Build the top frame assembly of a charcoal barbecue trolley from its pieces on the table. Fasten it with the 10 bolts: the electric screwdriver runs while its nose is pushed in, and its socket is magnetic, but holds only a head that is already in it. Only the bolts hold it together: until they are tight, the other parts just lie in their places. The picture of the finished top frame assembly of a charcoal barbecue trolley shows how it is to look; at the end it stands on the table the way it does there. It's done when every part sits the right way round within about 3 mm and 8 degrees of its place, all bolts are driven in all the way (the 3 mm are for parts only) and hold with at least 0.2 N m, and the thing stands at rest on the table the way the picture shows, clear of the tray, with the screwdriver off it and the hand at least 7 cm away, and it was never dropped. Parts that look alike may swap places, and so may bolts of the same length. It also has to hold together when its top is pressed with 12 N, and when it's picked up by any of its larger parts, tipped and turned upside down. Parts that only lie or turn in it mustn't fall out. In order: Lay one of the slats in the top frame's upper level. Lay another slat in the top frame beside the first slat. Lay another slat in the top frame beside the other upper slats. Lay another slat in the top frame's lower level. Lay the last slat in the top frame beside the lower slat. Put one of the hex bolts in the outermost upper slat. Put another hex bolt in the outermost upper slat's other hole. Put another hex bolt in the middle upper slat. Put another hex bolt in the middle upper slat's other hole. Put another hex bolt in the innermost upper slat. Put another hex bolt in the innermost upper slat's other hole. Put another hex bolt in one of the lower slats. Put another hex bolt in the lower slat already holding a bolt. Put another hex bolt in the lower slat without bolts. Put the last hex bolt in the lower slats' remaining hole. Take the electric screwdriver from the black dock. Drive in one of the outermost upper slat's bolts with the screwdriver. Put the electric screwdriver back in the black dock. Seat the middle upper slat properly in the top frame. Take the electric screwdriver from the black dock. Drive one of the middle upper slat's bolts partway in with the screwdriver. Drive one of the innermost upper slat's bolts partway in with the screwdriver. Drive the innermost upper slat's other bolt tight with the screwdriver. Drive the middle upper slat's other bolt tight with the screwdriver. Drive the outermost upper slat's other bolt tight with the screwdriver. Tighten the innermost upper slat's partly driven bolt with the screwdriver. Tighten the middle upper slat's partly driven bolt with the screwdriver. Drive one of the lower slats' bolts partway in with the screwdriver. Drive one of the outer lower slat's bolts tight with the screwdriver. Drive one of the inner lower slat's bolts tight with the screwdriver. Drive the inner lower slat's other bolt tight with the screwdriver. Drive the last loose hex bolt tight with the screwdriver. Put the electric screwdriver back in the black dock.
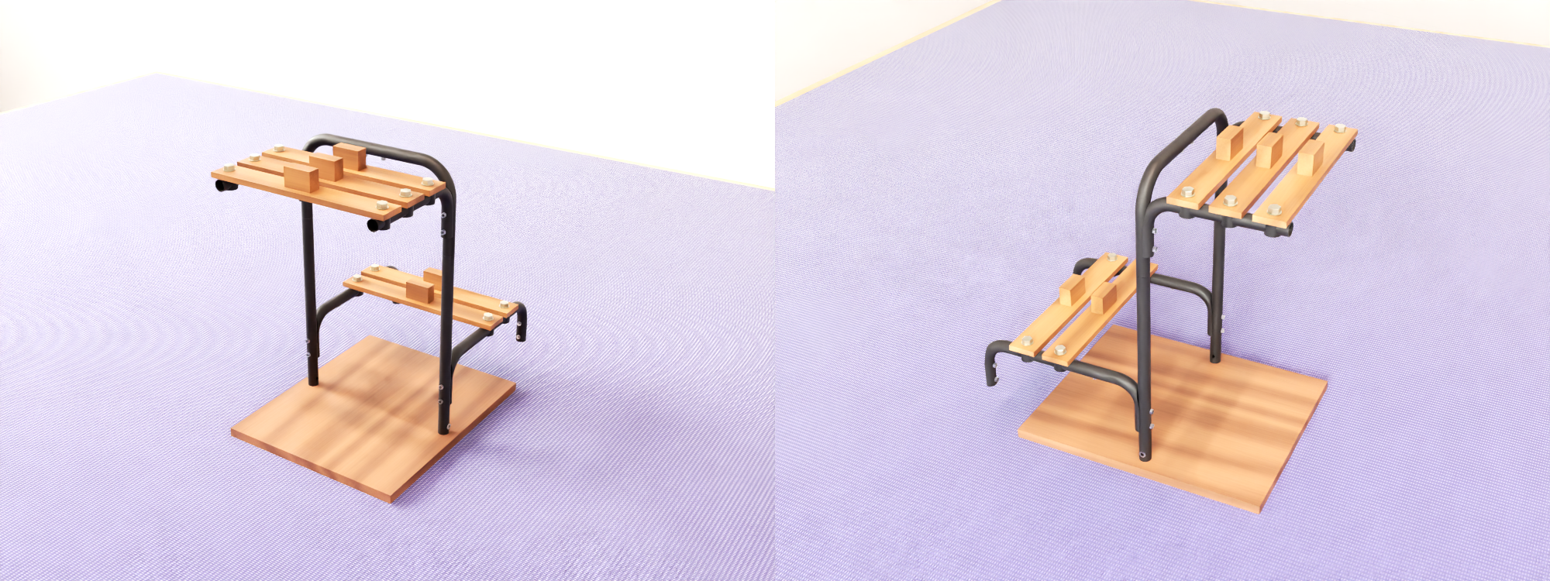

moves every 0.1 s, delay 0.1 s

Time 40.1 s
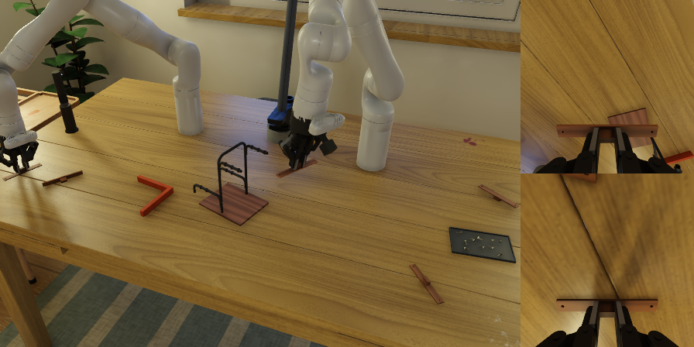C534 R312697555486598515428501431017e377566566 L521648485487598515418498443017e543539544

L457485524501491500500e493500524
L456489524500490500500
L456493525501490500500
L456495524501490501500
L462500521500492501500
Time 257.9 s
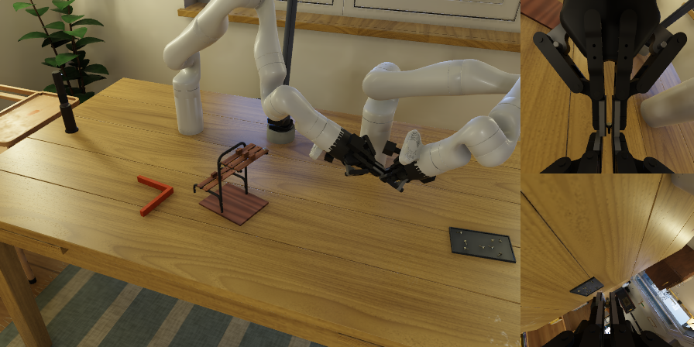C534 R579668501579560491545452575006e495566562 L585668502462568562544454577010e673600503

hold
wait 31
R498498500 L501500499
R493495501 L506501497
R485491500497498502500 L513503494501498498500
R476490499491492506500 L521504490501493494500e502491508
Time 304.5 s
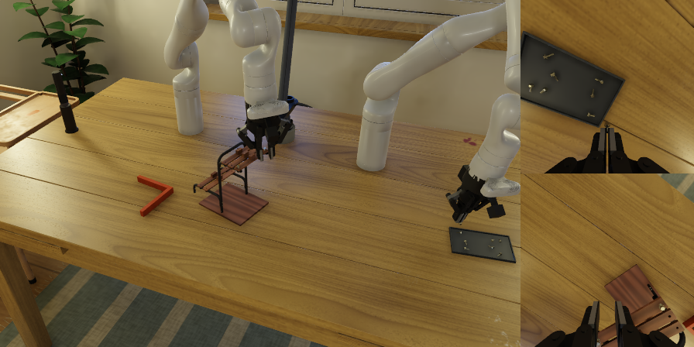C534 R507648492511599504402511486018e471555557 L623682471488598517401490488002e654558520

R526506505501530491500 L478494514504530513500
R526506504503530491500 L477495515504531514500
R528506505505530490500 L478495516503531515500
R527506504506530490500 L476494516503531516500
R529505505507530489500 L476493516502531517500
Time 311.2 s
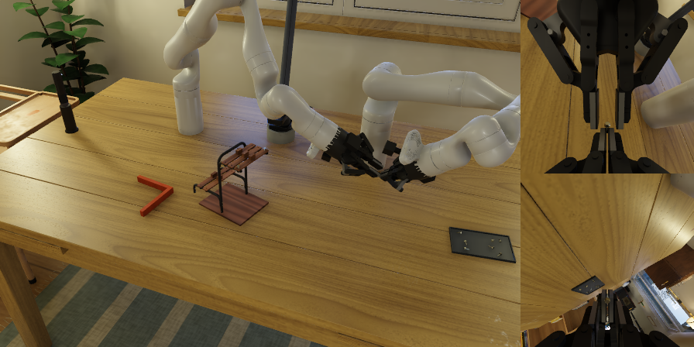C534 R578668501579560490545452575018e482564554 L585668502461568562544455577002e677615503

R503503499
hold
hold
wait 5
R500500500500500500482
hold
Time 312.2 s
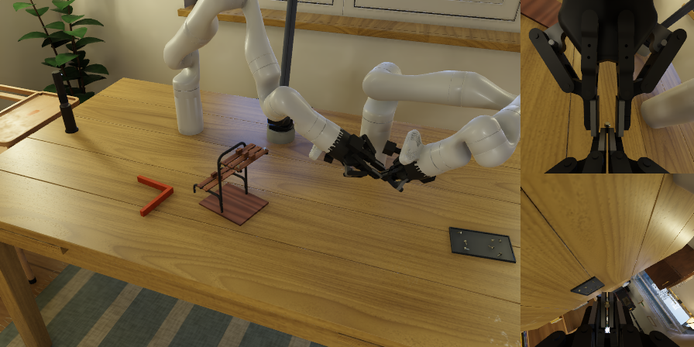C534 R579669501579560490545452575018e483565553 L585668502461568562544455577002e676615503

hold
hold
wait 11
L500500500500500500514
L500500500500500500504
hold
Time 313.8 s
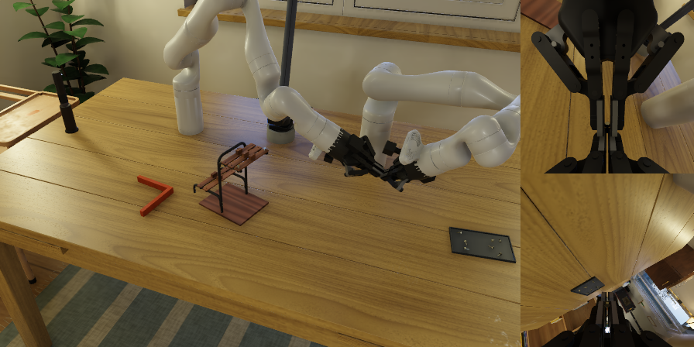C534 R579669501579560490545452575006e483565553 L585668502461568562544455577002e676615503

hold
hold
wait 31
R497498500 L503501499
R492494501 L508502497
R484490502496497503500 L516503493501497497500
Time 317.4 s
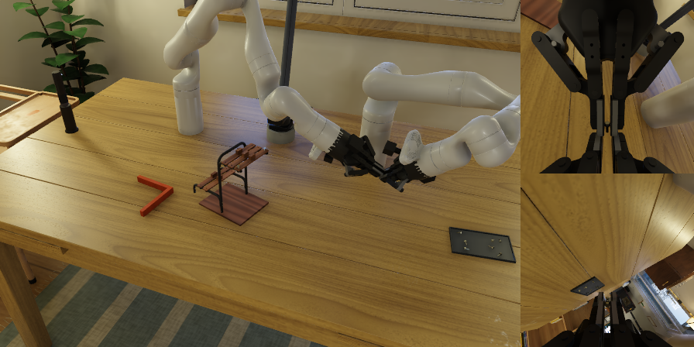C534 R579669501579560490545452575006e482565554 L585668502461568562544455577010e677615503

R476488504490491507500 L524505488501492491500
R472488504483484511500 L528506485502486484500
R471491504479479514500 L527506484503480479500
R472493505478476516500 L527507483503475476503
R472492505477474516500 L527507483502472474503
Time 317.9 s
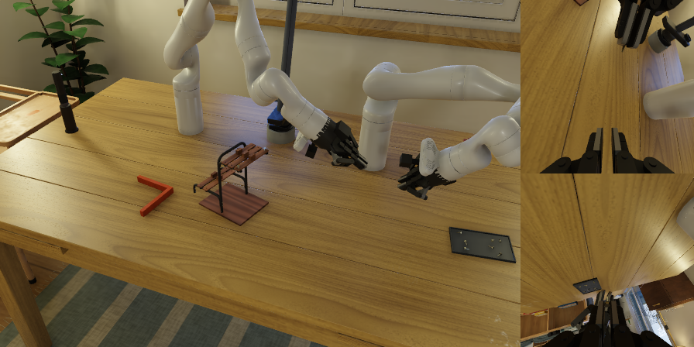C534 R566662502572568491533477592006e478556560 L596671496464574557517445582010e678607508

R470492504478472516500 L527507483501471475503
R471492504479471516500e503490516 L526507483501470476503e489455515
R472492505481471515500 L526507484500470478496e485455514
R472492505483471515500 L525506484499470480500
R472493504485470514500 L525507485498470481500
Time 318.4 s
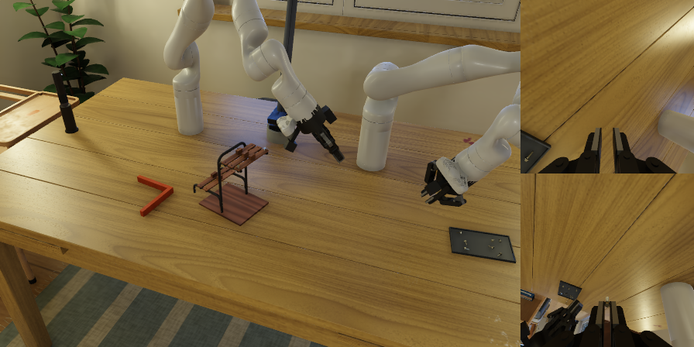C534 R552658505555583493483519597006e477549568 L609676486473586543449449570013e673585515

R473492504486470513500 L524507485498470482500
R473492503488470513500 L524506486497470484500
R474491503489470512500 L524506485496470485500
R474493504491469512500 L522505485496470486500
R474493504492469511500 L521505486496470487500
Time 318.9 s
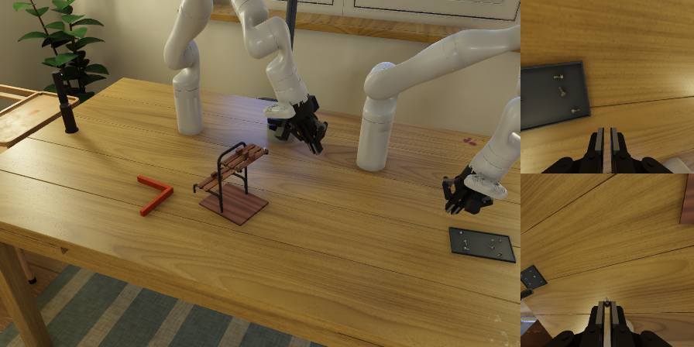C534 R539654507539592496435531570006e475547572 L621680477481594529410472533008e667571521

R475493504493470510500 L522506486495471489500
R476493503495470510500 L522506486494471490500e486481506
R476493503496470510500 L522505487494471490500
R475494503497469510500 L521505486493471491500
R475493504498469510500 L521505487493472492500
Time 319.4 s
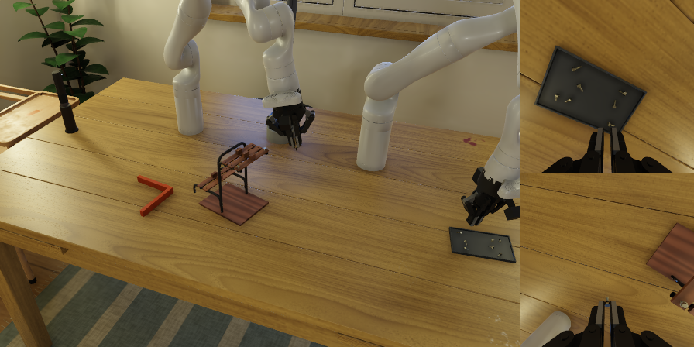C534 R524649510520598501403520513006e473546571 L634684467491599511403495475008e660561523

R474492504500468510500e495503492 L518509489494476494500
R473493505502465509500e486503486 L512515492495483496500
R471493504504464509500e480505481 L507518496497489498500
R471492504505465509500e479506480 L503517498
R474496504505470508500e484506483 L501512499
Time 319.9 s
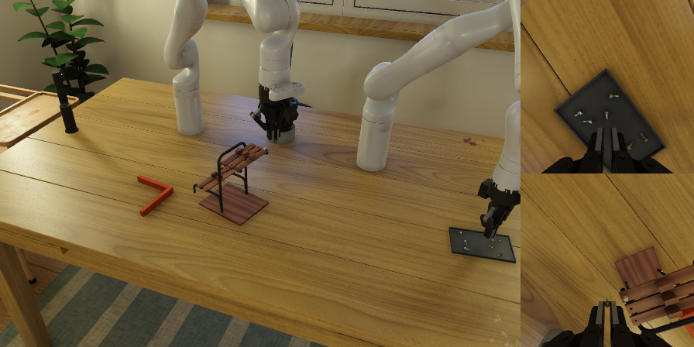C534 R509646513501600508412504453006e467547567 L644690462498600500420499440008e656559521

R480505504504478506500
R487512503503486503500 L499501500
R494514503
R497510502501499501500
hold
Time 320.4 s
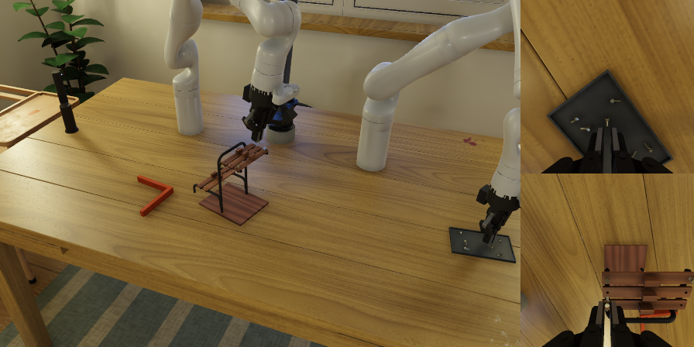C534 R500648515489599512434501425006e463549561 L644693462499600500420499440008e657561520

R500501501500500500500
R500500500
hold
hold
hold
hold
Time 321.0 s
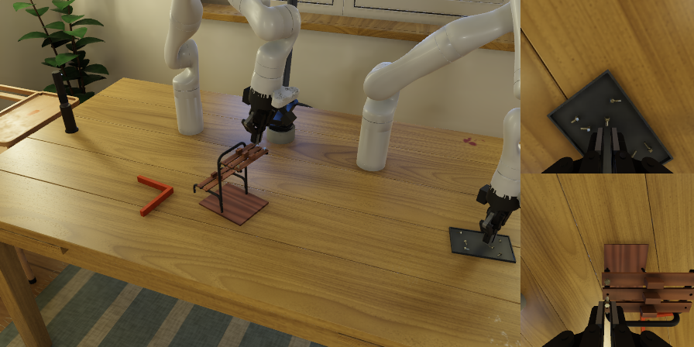C534 R499649515488599512434501425006e463549561 L644693462499600500420499440008e657560520

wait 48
L500501500
R500502500499500501500 L500503500
L500505500500501500500
L500506500
L500506500
R500500500 L500505500
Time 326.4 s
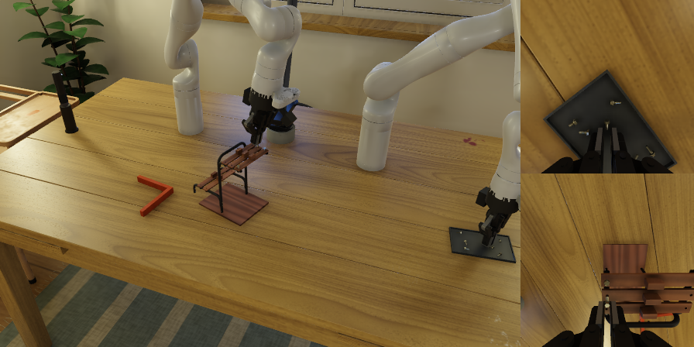C534 R499650515487599511434500425006e463549561 L644695462499600500420499441008e658562519

L500504500
hold
hold
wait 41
R500501500 L500501500500500500495
R500503500499500499500
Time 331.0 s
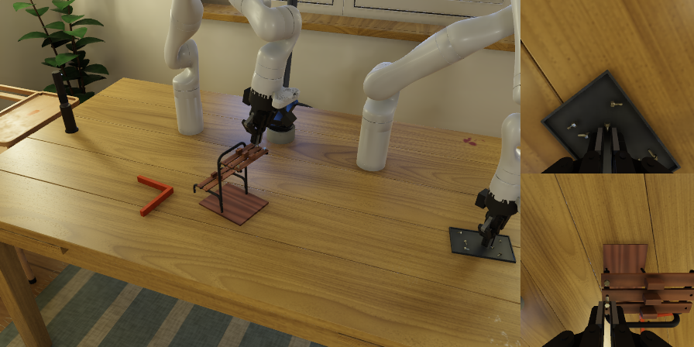C534 R499650515487599511434500425006e463549561 L644696462499600500420499441008e658562518

R500504500
hold
hold
hold
hold
hold
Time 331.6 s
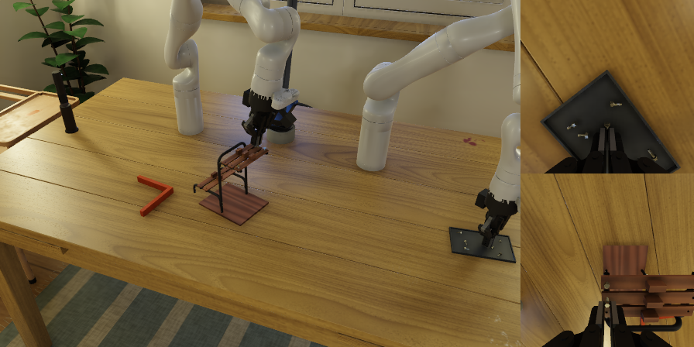C534 R499651515488599510434500425006e463548562 L644696462499600500420499441002e658562518

hold
hold
hold
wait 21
R500501500
R500502501502500500500
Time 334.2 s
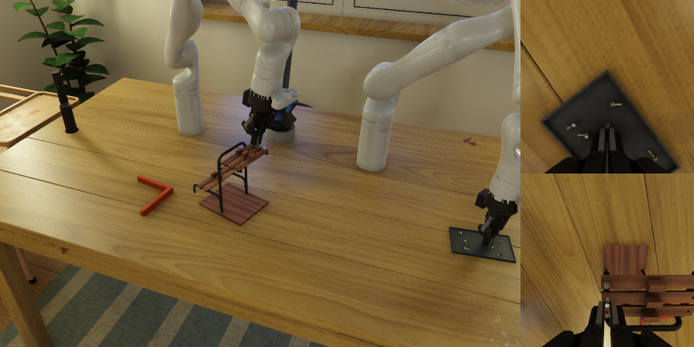C534 R499651515488599510434500425006e463548562 L644696462499600500420499441002e658562518

hold
hold
R500500499
hold
hold
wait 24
